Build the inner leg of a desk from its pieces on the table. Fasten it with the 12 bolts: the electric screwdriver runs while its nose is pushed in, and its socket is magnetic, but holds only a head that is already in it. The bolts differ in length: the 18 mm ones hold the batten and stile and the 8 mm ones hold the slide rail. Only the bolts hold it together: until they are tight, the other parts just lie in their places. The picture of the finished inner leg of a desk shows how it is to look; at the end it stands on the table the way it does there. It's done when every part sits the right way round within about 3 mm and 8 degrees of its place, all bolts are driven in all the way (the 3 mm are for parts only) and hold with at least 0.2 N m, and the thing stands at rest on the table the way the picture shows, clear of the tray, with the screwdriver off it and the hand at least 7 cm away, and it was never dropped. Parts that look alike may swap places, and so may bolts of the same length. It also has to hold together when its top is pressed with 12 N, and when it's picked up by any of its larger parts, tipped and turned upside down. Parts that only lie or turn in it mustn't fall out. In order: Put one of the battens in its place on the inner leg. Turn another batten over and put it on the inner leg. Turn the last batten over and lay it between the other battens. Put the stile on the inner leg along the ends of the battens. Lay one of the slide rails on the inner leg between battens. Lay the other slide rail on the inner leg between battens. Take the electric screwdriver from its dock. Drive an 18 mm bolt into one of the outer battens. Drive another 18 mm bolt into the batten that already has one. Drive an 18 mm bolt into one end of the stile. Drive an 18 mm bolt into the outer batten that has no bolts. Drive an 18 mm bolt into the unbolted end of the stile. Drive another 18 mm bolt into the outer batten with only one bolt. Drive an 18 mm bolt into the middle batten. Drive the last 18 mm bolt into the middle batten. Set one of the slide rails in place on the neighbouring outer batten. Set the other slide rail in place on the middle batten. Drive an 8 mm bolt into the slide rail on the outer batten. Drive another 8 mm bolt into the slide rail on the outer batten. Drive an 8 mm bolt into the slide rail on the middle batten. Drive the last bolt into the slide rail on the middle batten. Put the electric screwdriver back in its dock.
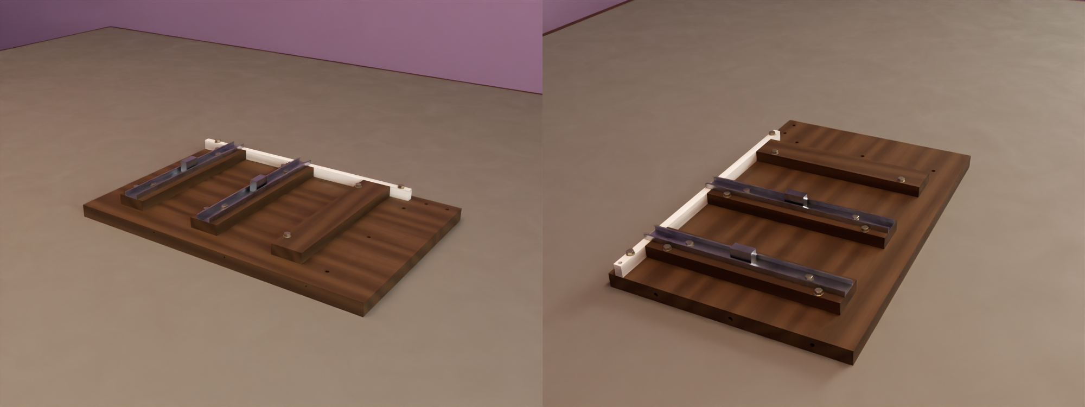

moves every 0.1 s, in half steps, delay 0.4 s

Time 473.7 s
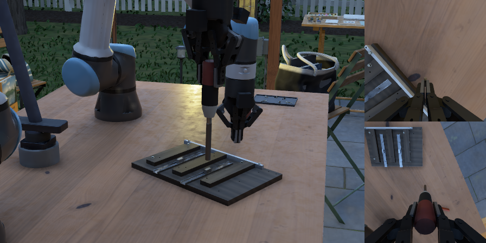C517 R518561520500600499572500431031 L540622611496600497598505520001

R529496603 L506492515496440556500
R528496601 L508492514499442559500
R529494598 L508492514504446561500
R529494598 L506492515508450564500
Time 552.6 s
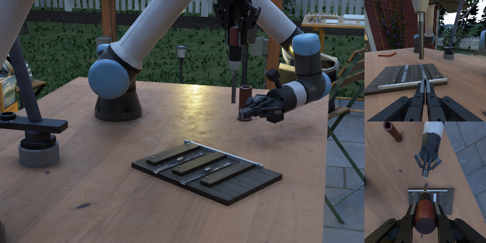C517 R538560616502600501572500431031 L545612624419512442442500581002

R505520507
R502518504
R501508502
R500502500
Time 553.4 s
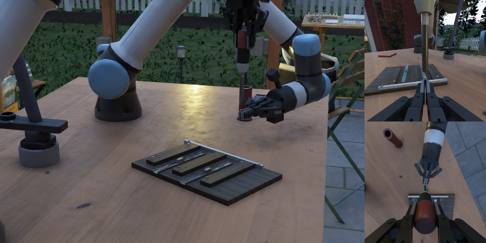C517 R543564622502600502572500431031 L545612624419512442442500581002

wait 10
R500502500
R500508500
R497512499
R497514499
R497514499
R500512500
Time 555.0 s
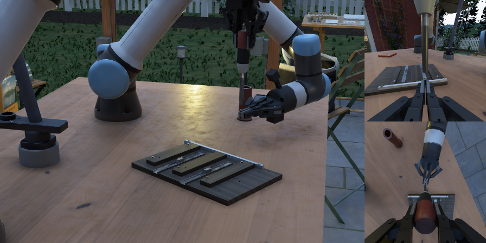C517 R543564622502600502572500431031 L545612624419512442442500581002

R500512500
R500516500
R500514500
R500512500
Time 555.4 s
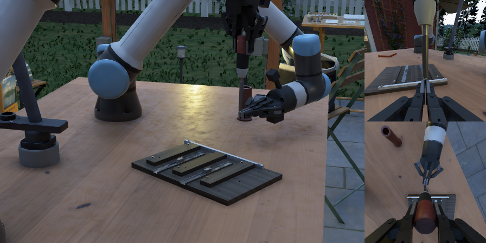C517 R543567622502600502572500431031 L545612624419512442442500581002

R500514500
R500508500
L500496500
R500502500
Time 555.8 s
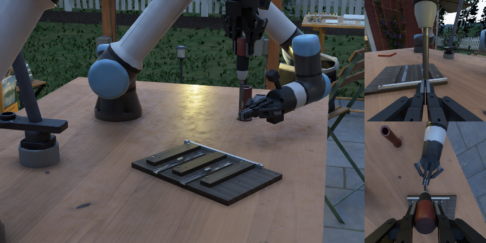C517 R543569622502600502572500431031 L545612623419512442442500581002

R500500500
R500498500
R500498500
hold
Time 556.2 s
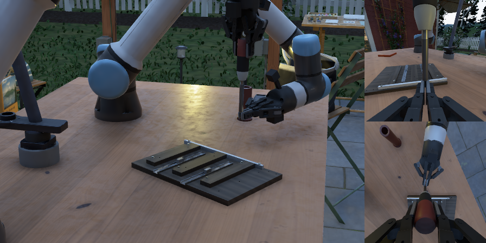C517 R543569622502600502572500431031 L545612624419512442442500581002

hold
hold
hold
L500500500500500500514
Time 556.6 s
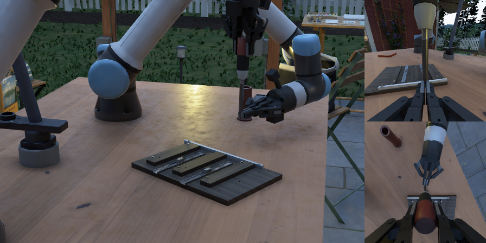C517 R543568622502600502572500431031 L545611623419512442442500581001

L500500500500500500505
hold
hold
hold
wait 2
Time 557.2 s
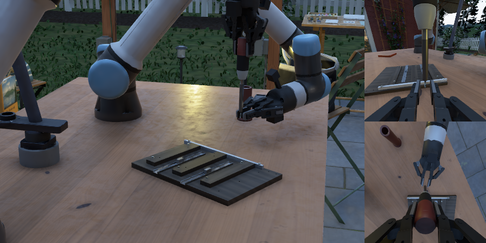C517 R543569622502600502572500431031 L545612623419512442442500581019

R500494500
R499488498
R499484498
R500482500
R501482502
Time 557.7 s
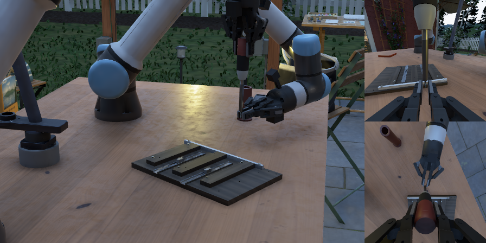C517 R543569622502600502572500431031 L545612623419512442442500581011

R500484500
hold
hold
hold
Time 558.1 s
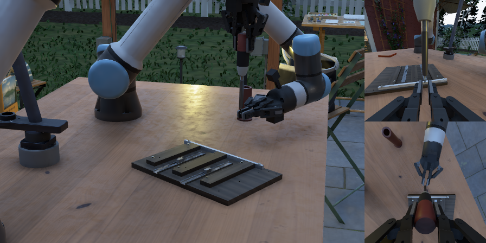C517 R543565622502600502572500431031 L545612623419512442442500581011

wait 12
L503500501
R499496498 L505500502
R492498491 L510498509
R485502480 L517498514
R472512464 L527496521
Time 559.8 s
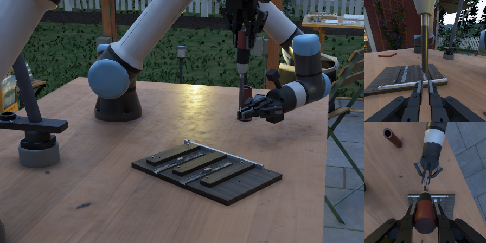C517 R543564622502600502572500431031 L545612623419512442442500581011

R457524446 L535496526
R448534435 L539494529
R448540433 L535496526
R452544440 L526496519
